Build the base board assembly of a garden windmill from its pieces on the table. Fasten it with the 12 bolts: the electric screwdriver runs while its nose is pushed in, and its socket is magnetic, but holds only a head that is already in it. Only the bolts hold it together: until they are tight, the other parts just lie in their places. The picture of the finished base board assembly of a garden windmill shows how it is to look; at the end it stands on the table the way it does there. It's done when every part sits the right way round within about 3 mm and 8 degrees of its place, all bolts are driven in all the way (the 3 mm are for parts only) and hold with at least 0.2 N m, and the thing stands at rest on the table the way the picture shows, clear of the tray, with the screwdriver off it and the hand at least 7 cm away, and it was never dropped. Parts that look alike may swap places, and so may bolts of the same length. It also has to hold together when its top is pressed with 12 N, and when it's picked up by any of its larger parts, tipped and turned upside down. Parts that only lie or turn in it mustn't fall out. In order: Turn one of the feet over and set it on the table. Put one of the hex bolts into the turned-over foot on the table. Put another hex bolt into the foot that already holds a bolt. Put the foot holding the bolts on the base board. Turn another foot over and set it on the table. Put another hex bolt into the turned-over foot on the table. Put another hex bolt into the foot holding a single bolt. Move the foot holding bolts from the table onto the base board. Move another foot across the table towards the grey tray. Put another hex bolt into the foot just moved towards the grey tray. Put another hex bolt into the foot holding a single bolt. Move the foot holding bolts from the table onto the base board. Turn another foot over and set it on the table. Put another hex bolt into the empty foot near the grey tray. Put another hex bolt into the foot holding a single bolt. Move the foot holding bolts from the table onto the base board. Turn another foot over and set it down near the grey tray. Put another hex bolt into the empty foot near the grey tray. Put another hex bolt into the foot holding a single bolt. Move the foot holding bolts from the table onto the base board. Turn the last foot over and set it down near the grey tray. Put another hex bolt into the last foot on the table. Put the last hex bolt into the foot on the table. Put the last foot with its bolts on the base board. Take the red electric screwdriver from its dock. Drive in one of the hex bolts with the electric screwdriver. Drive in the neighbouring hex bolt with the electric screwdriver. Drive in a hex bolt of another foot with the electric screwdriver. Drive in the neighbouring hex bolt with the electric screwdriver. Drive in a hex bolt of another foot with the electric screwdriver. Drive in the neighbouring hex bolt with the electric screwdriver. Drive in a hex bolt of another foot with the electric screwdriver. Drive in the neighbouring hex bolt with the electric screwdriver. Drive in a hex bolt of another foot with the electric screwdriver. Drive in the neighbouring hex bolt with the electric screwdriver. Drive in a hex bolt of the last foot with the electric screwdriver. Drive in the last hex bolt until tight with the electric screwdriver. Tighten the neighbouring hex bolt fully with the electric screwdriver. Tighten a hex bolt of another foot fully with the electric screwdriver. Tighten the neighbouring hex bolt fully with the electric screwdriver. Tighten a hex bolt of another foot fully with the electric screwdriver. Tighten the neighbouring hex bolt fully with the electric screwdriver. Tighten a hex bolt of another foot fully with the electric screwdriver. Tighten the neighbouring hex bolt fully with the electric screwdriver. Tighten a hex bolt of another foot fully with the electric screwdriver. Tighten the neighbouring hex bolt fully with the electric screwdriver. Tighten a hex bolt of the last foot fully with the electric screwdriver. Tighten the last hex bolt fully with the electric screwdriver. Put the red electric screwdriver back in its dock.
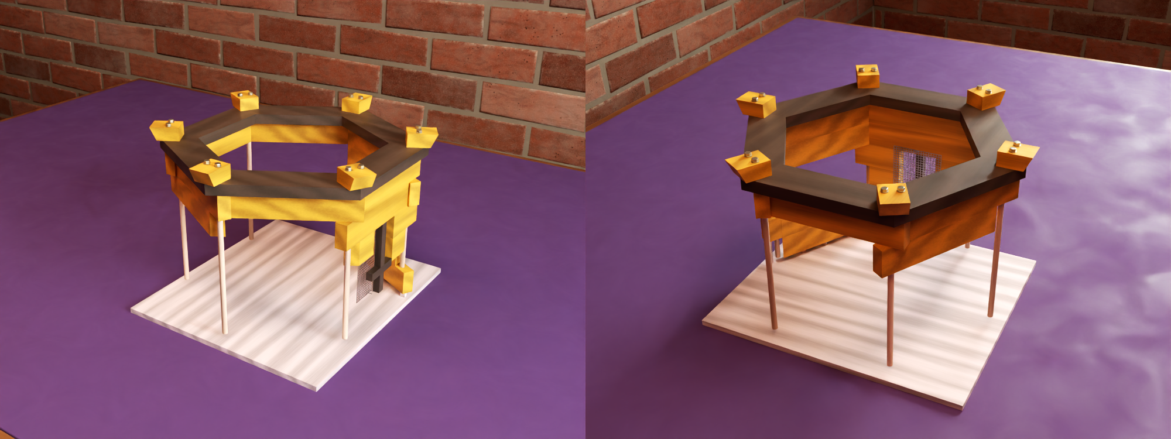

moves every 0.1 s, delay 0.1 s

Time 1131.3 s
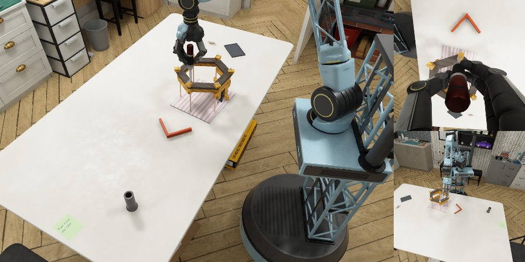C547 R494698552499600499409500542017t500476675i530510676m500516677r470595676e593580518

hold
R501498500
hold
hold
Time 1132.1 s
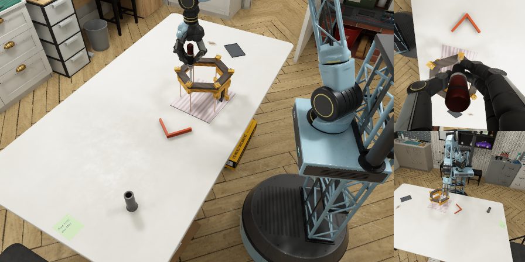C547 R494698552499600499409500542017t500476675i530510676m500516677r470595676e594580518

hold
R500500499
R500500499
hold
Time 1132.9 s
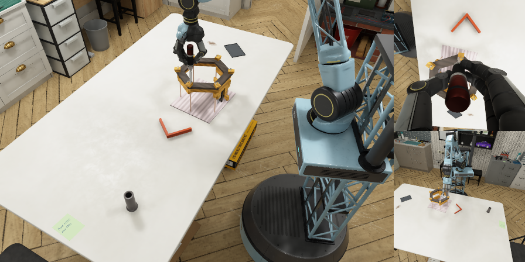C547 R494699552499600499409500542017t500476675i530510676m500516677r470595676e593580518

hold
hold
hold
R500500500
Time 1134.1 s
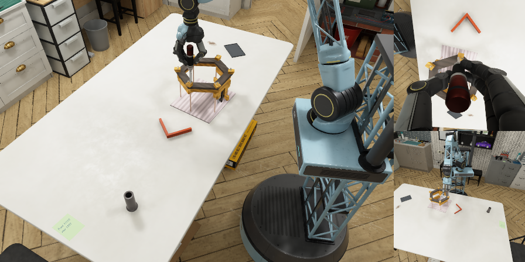C547 R494700552499600499409500542017t500476674i530510676m500516677r470595676e593580518

R500504500
hold
hold
R501503500
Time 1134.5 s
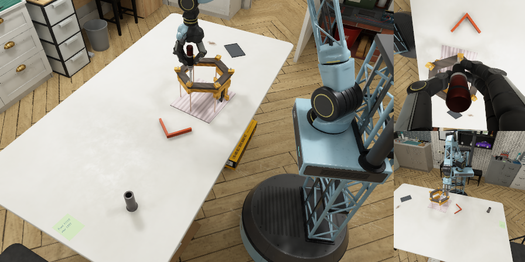C547 R494700552499600499409500542016t500476674i530510676m500516677r470595676e593580519

hold
hold
Rm500477489
hold
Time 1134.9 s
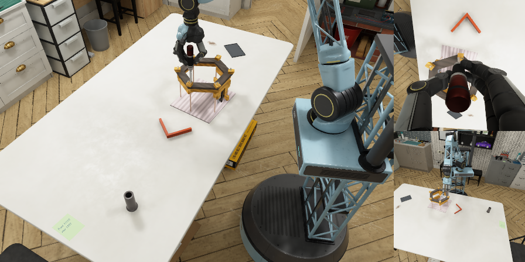C547 R494700552499600499409500542016t500476674i530510676m500516677r470595676e593580518

R500504500
hold
hold
hold
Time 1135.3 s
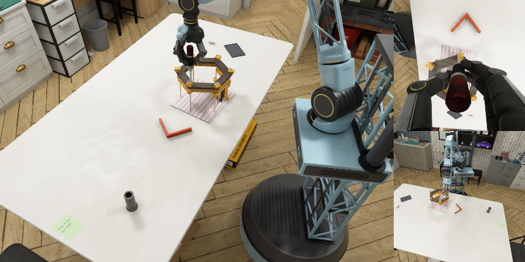C547 R494700552499600499409500542016t500476674i530510676m500516677r470595676e593580519

hold
hold
R500504499
hold
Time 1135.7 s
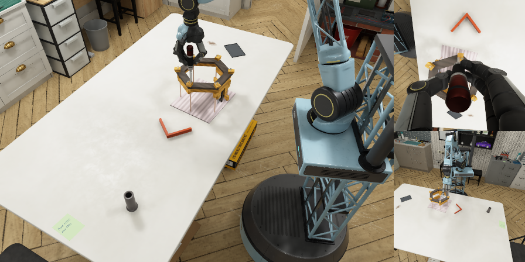C547 R494700552499600499409500542016t500476674i530510676m500516677r470595676e593580519

hold
hold
R501504500
hold
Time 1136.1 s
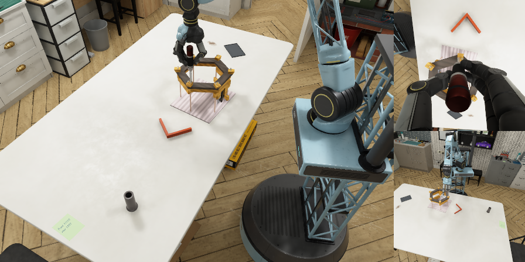C547 R494700552499600499409500542016t500476674i530510676m500516677r470595676e593580518

hold
R500504500
hold
hold
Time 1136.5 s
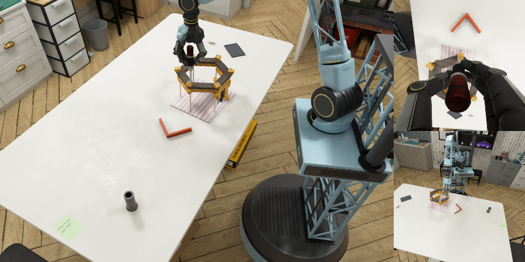C547 R494700552499600499409500542016t500476674i530510676m500516677r470595676e593580518

hold
hold
hold
hold
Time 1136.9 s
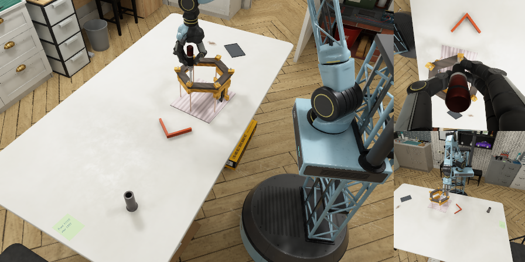C547 R494700552499600499409500542016t500476674i530510676m500516677r470595676e593580519

hold
hold
hold
hold
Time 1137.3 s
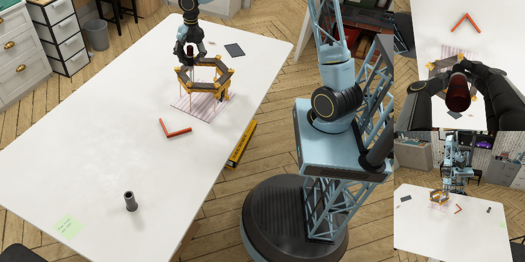C547 R494700552499600499409500542016t500476674i530510676m500516677r470595676e593580519

R500503500
hold
R500502500
hold
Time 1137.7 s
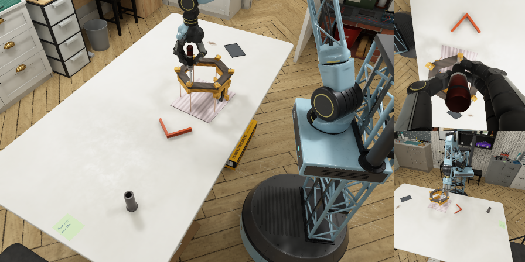C547 R494700552499600499409500542016t500476674i530510676m500516677r470595676e593580518

R500502500
R500502500
hold
R500501500
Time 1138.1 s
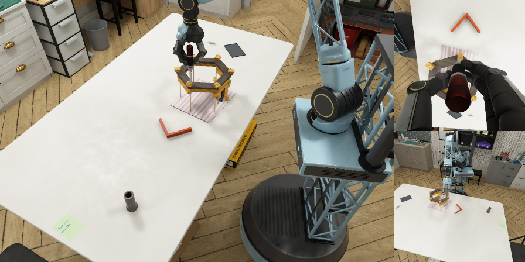C547 R494700552499600499409500542016t500476674i530510676m500516677r470595676e593580518

Rm500478490
R501501500i500490496
R501501500
R500500500
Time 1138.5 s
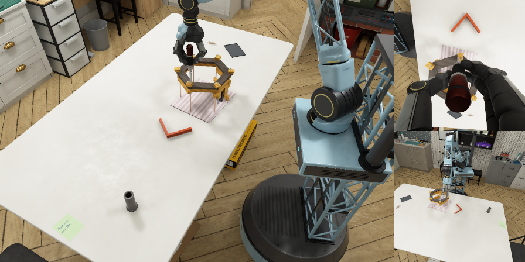C547 R494699552499600499409500542016t500476674i530510676m500516677r470595676e593580518

R500500500
R500500500
R500499500
R500499500
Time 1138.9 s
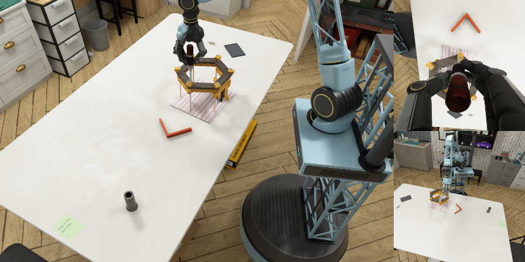C547 R494699552499600499409500542016t500476674i530510676m500516677r470595676e593580518

R500498500
hold
R500497500
hold
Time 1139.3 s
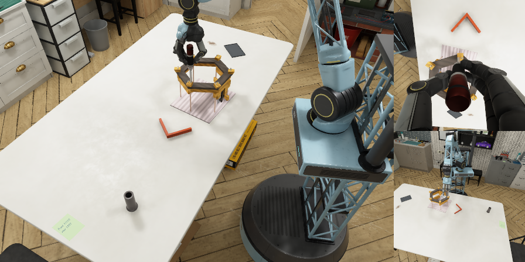C547 R494699552499600499409500542016t500476674i530510676m500516677r470595676e593580518

R501497499
hold
R500498500
R500498500
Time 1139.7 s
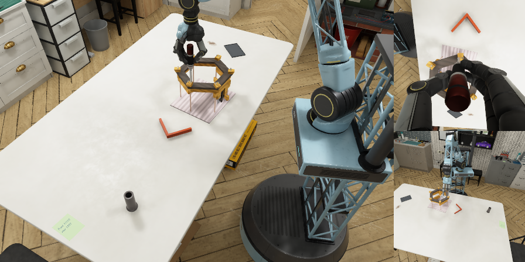C547 R494698552499600499409500542016t500476674i530510676m500516677r470595676e594580517

R500497500
R500496500
R499496500
hold
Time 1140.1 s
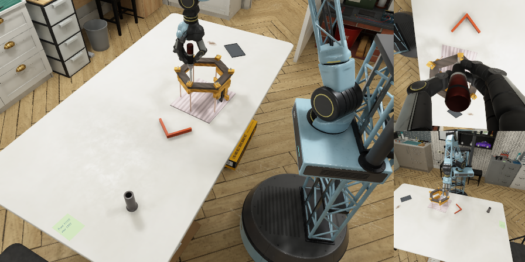C547 R494697552499600499409500542016t500476674i530510676m500516677r470595676e594580517

hold
R501499500
Ri500490495
hold
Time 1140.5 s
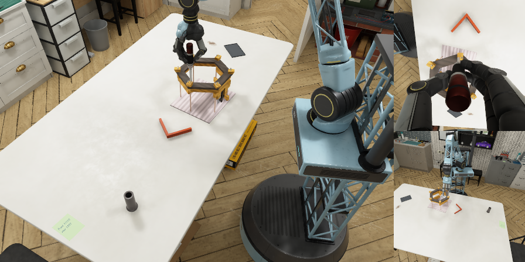C547 R494697552499600499409500542016t500476674i530510676m500516677r470595676e594580517

hold
hold
hold
hold
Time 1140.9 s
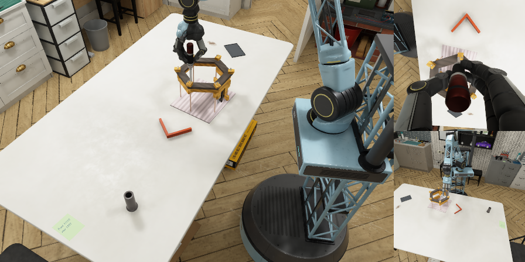C547 R494697552499600499409500542016t500476674i530510676m500516677r470595676e594579517

hold
hold
hold
hold
hold
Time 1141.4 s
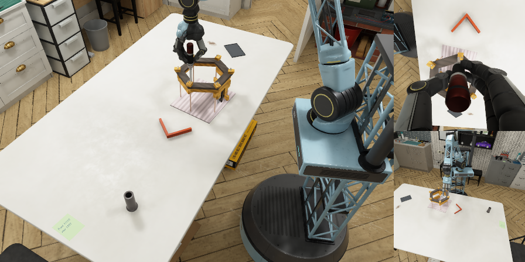C547 R494697552499600499409500542016t500476674i530510675m500516677r470595676e594579517

hold
hold
hold
hold
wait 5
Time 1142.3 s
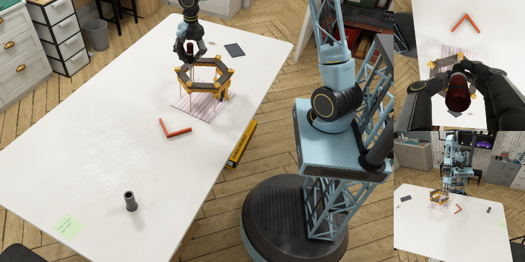C547 R494697552499600499409500542016t500476674i530510675m500516677r470595676e594579517

hold
hold
hold
hold
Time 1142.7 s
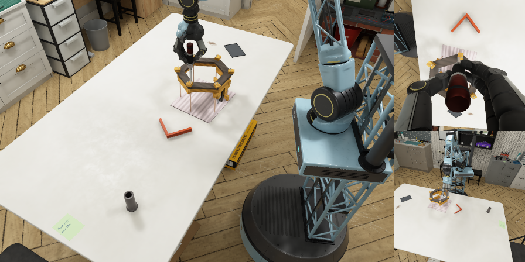C547 R494697552499600499409500542016t500476674i530510675m500516677r470595676e594579517

hold
hold
hold
hold
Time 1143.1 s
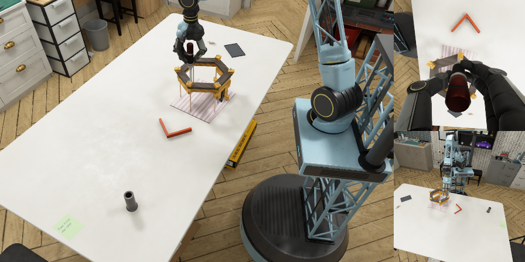C547 R494697552499600499409500542016t500476674i530510675m500516677r470595676e594579517

hold
hold
hold
hold
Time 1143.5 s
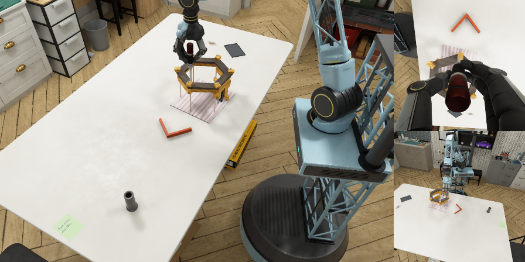C547 R494697552499600499409500542016t500476674i530510675m500516677r470595676e594579517

hold
hold
hold
hold
hold
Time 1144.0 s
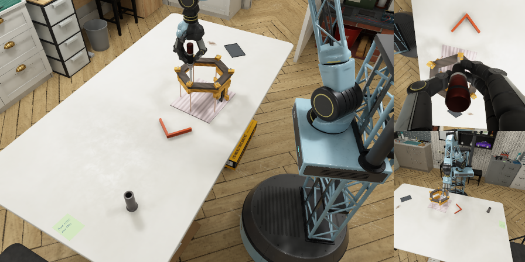C547 R494697552499600499409500542016t500476674i530510675m500516677r470595676e594579517

hold
hold
hold
hold
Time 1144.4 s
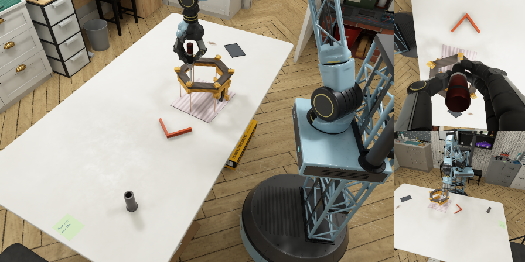C547 R494697552499600499409500542016t500476674i530510675m500516677r470595676e594579517

hold
hold
hold
hold
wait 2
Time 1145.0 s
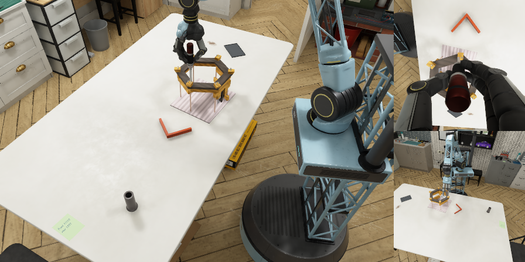C547 R494697552499600499409500542016t500476674i530510675m500516677r470595676e594579517

hold
hold
hold
hold
hold
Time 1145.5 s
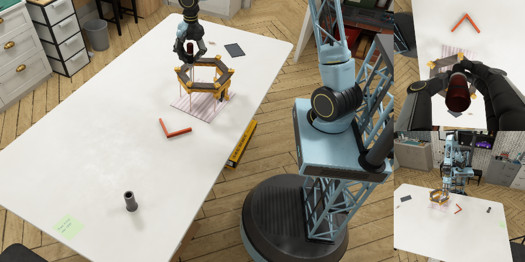C547 R494697552499600499409500542016t500476674i530510675m500516677r470595676e594579517

hold
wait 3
Rm500479491
hold
hold
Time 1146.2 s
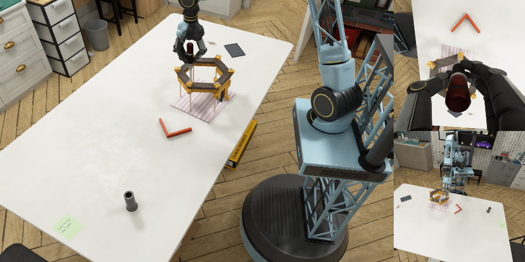C547 R494697552499600499409500542016t500476674i530510676m500516677r470595676e594579517

hold
hold
hold
hold
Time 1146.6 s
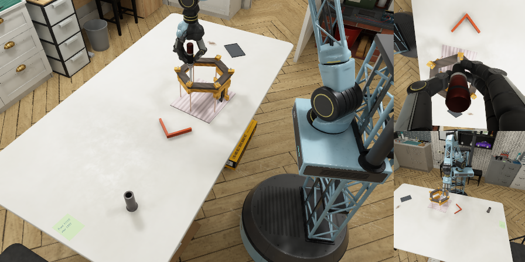C547 R494697552499600499409500542016t500476674i530510676m500516677r470595676e594579517

hold
hold
hold
hold
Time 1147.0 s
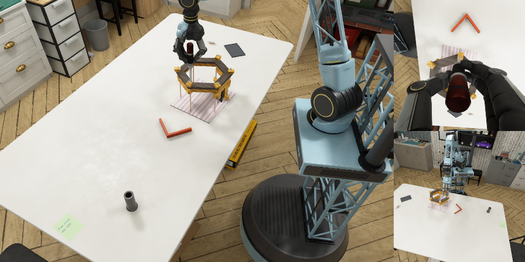C547 R494697552499600499409500542016t500476674i530510675m500516677r470595676e594579517

hold
hold
hold
hold
